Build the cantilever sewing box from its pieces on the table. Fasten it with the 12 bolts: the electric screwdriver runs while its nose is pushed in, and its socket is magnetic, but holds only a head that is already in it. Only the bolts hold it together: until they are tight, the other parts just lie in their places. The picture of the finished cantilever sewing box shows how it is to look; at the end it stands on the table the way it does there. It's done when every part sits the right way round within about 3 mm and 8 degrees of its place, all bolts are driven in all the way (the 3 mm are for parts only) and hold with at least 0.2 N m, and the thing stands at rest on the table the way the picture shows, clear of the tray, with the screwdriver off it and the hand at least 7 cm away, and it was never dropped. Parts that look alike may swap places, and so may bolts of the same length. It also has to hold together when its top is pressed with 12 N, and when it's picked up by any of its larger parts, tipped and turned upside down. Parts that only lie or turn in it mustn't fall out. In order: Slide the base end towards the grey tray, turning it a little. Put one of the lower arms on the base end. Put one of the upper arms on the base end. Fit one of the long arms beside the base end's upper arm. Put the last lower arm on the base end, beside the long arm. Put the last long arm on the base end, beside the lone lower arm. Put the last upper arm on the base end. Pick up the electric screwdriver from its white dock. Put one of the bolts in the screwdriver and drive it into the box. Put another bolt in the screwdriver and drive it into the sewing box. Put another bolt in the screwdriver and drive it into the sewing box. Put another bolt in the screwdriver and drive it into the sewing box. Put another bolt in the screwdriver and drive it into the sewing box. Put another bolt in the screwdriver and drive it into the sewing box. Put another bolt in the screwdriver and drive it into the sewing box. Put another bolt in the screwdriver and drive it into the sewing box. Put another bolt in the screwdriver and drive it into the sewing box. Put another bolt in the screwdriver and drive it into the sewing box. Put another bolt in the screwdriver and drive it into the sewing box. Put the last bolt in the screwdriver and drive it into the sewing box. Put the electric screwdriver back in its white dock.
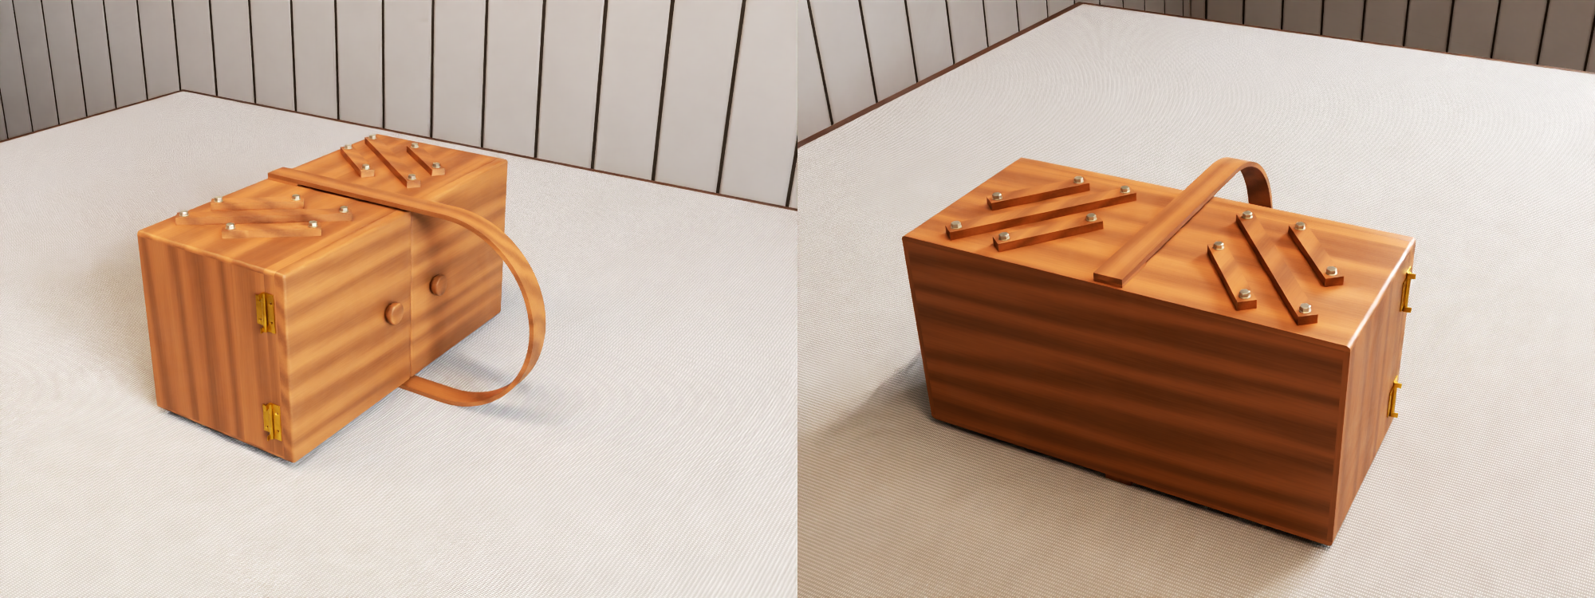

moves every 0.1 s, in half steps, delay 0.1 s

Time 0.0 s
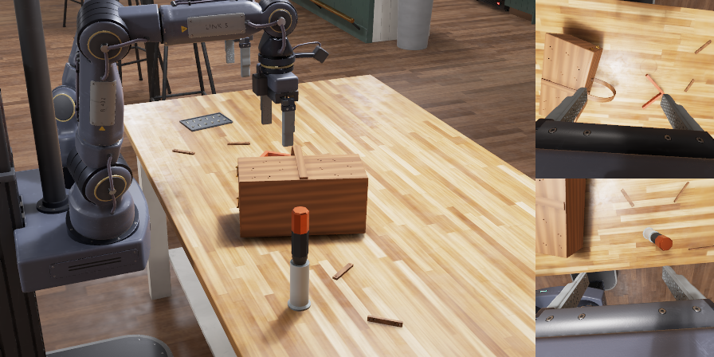C526 R507642592500600500534500406110e430586578 L484641693501600500465500594110e407587712

R498498501 L498498501
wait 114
R496494500 L496496500
R496484500e500486500 L496486500e500486500
R498470501e500470500 L498470501e500470500
R498458501e503456501 L498458501e502456499
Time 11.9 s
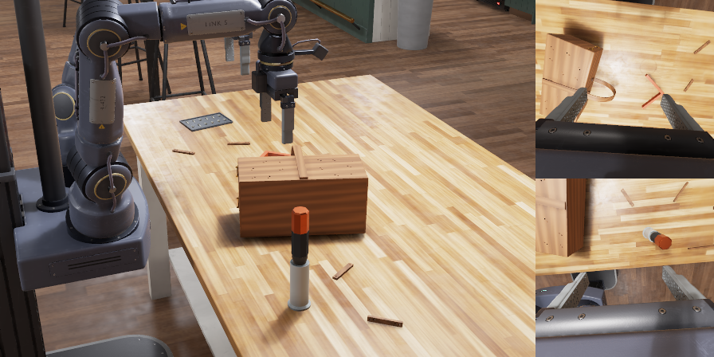C526 R507639592500600500534500406110e430585578 L484639693501600500465500594110e407586712

R498450501e501448502 L498450501e500448500
R498440501e501438502 L497440499e501440502
R496436502e502430499 L496436502e501432502
R496434502e501422497 L498434501e502422504
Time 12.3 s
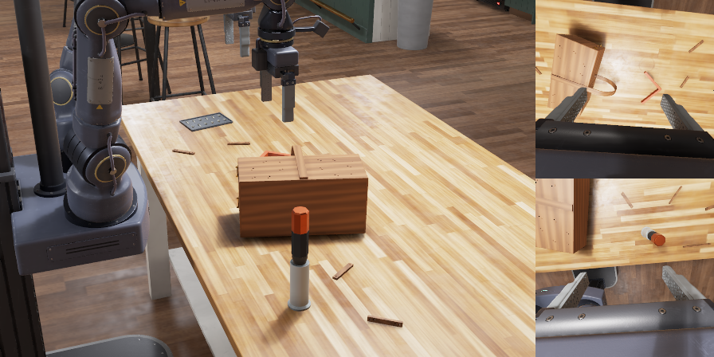C526 R507628592500600500534500406110e430575578 L484627693501600500465500594110e407576711

R498436501e502416495 L498438501e503416505
R498440501e503412492 L498442501e504412507
R497450499e502414490 L498448501e503412510
R497460499e502420487 L497458499e503420510
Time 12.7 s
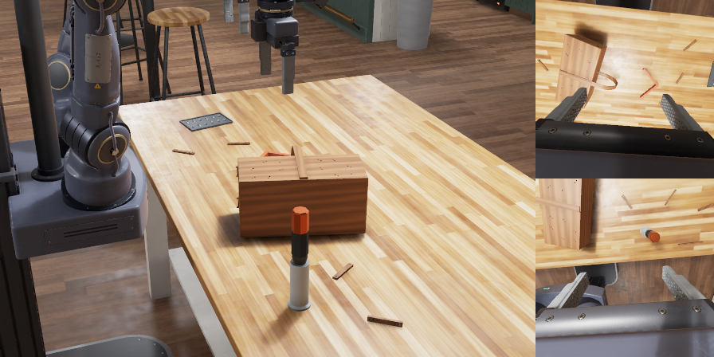C526 R507614592500600500534500406110e430565579 L484613694502600500465501594110e407566710

R498472501e502434487 L497474499e503432510
R498486501e502452490 L498488501e503450510
hold
hold
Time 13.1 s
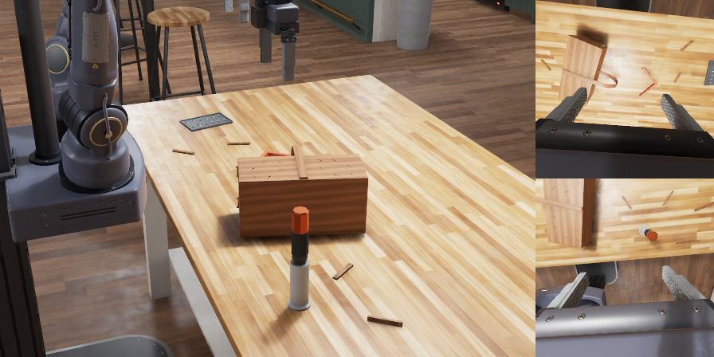C526 R507609592500600500534500406110e430555578 L484609693501600500465500594110e407556711

hold
hold
hold
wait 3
R496498502500500500460
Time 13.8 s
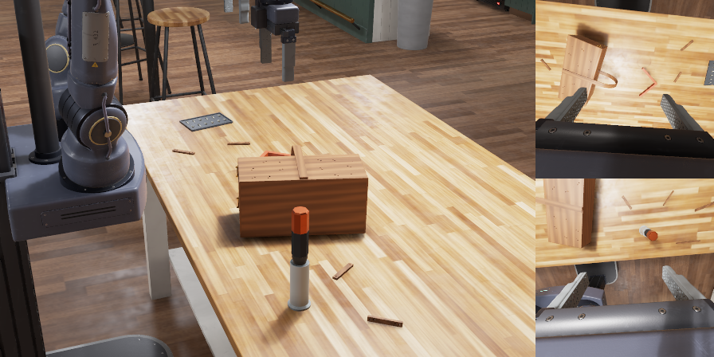C526 R507610592500600500534500406110e430554578 L484609693501600500465500594110e407555711

R498502505500494500460 L494506505
R498508513500484500460 L489518513
R501522531500474500500 L481538524
R506538554500466500460 L473558535
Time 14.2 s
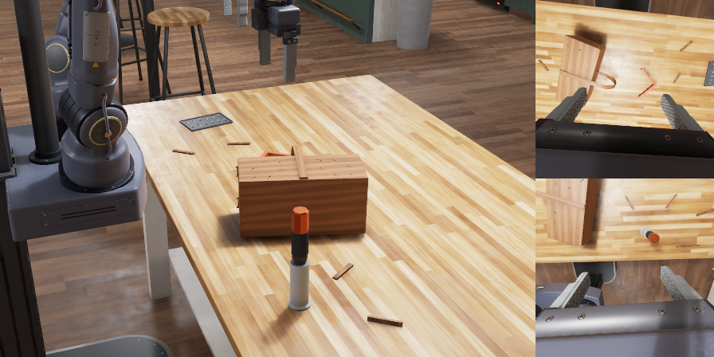C526 R507611594500600500542500409098e431554578 L482612695501600500465500594110e406555712

R509550568500462500460 L467572545
R510554574499462498466 L466578547
R511556576501464497500 L465576545
R510560579502464499500 L464576544
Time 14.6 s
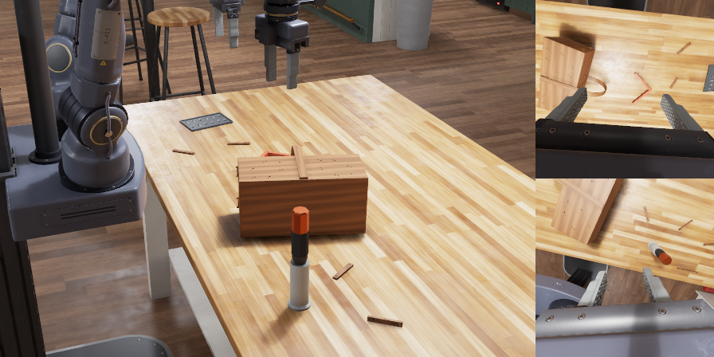C526 R510623609500600500566500425046e436554582 L476628705501600500465500594110e400555717

R510560579500464500500 L464576544
R511562580500464500500 L463580546
R510560579502466499500 L465580545
R510556574502468499500 L466578543
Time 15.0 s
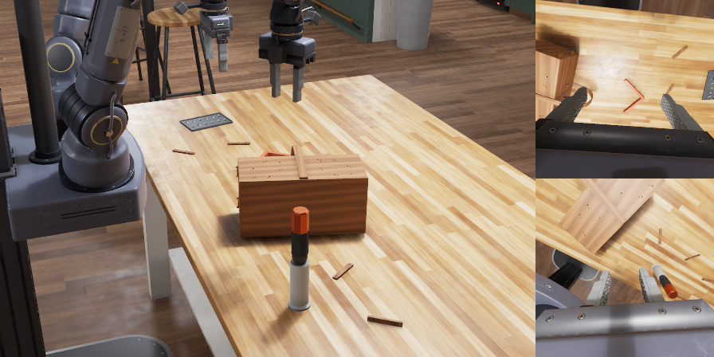C526 R513637626499600500584500445042e445556591 L468646715501600500465500594110e397555720

R510558574502466499500 L463578542
R511560576501466497500 L465576541
R511562576499466498500 L465576541
R511562576500464500500 L466574543
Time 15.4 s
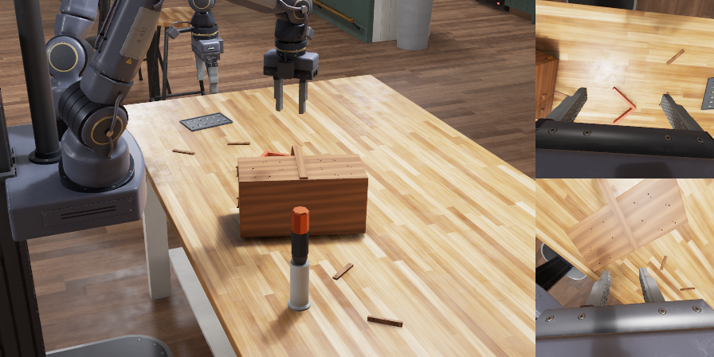C526 R515650643500600500595500469042e455560601 L461664724501600500465500594110e399556723

R512564575502464499500 L471560535
R515566571502464499500 L479544525
R513564568502466499500 L489524513
R513560563502474499500
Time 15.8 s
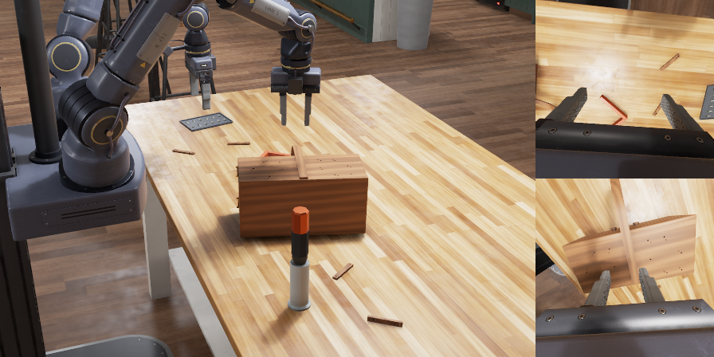C526 R518665660500600500600500496042e466567612 L456676731501600500465500594110e403559726

R509550552502484499500
R503538537
R500520518499498498500
R498506505
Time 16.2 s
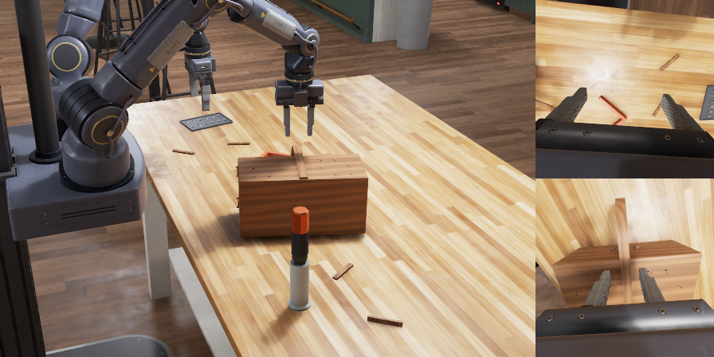C526 R520675670500600500600500506042e473576622 L456677731501600500465500594110e404559727

R497500499
hold
hold
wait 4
R498502501
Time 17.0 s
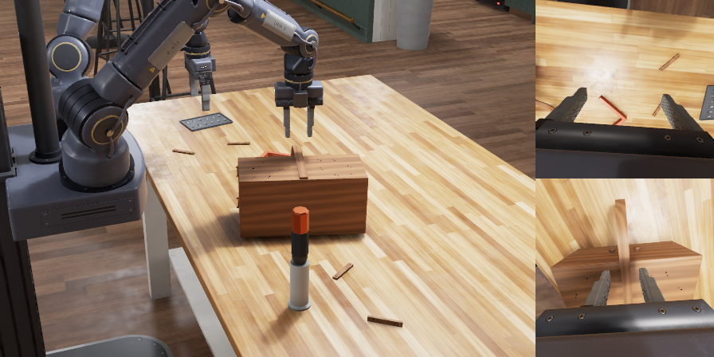C526 R520676670500600500600500507042e473576623 L456677731501600500465500594110e404559727

R497512508
R498524517
R498534526
R496536527
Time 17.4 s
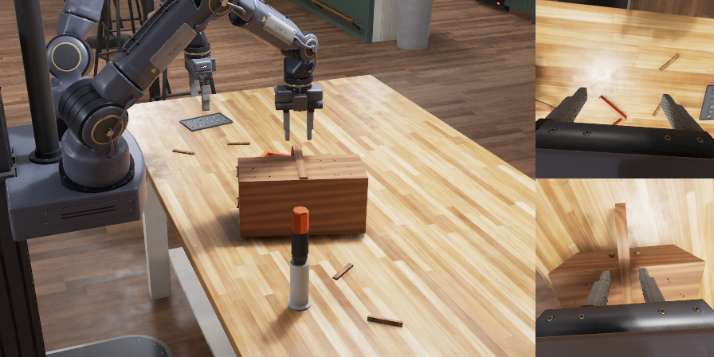C526 R520680673500600500600500507042e474578625 L456677731501600500465500594110e404559727

R496530518
R497522508
R498520501
R497520499
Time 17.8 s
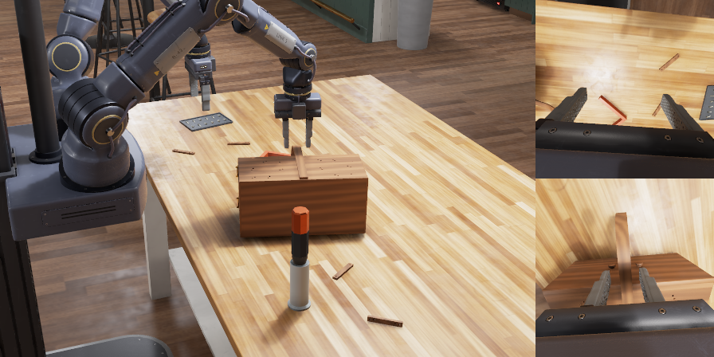C526 R520686677500600500600500507042e476582629 L456677731501600500465500594110e404559727

R499520498
R499516498
R499508498
hold
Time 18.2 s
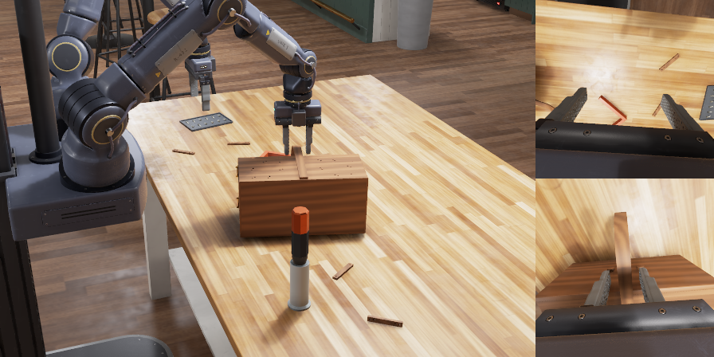C526 R520690677500600500600500507042e477585630 L456677731501600500465500594110e404559727

hold
R497498499502500499460
R497498499502500499460
R499498498500500500460
hold
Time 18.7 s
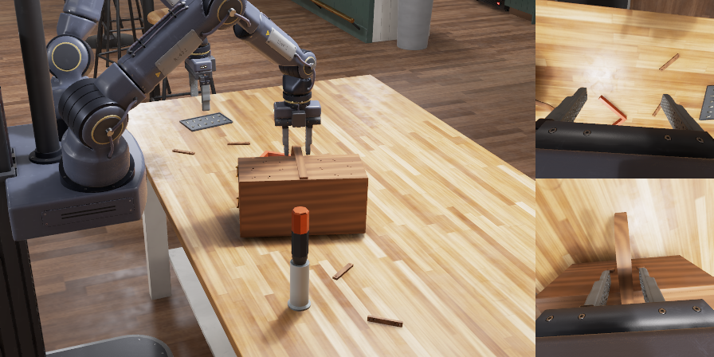C526 R520690677501600500600499507042e477585630 L456677731501600500465500594110e404559727

R497498499500500500469
R497498499
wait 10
R494498501500498500500
R485496506500490500500
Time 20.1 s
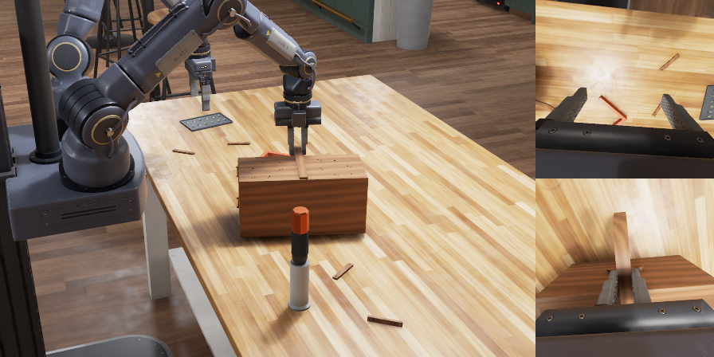C526 R520690677501600500600499507019e477585630 L456677731501600500465500594110e404559727

R472496510501482502500
R465496514500478500500
R461496516500478500500
R457496518500478500500
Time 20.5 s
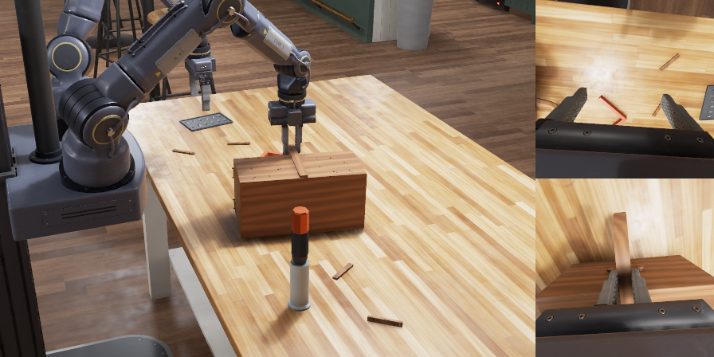C526 R516690679500600500598500518019e476584631 L456677731501600500465500594110e404559727

R458496515500482500500
R457498516500482500500
R458498515500484500500
R457498518500484500500
